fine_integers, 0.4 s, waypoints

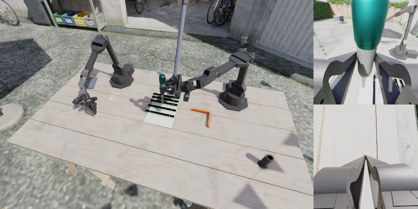R 515 -437 847, 47 52 -71, 82 5 57, 2. L 409 6 1088, 12 -96 -26, -99 -12 0, 29. Camera 1066 196 1683, -64 -22 -73, -29 96 -3
51544,-43707,84725,17863,22392,11675,168,40883,607,108838,15030,-13265,11537,2897

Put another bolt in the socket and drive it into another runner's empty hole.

52841,-28273,87198,19498,22025,15359,0,40887,589,108818,15013,-13273,11525,1899
